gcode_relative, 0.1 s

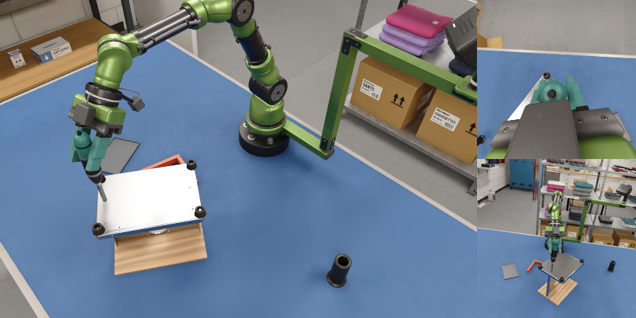R 574 23 336, 60 15 -78, 25 -97 1, 36. Camera 737 625 913, -49 -49 -72, -72 70 1

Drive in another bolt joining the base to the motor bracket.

G91 G1 X0.0 Y0.0 Z0.0 A0.0 B0.0 C0.0 S0.0
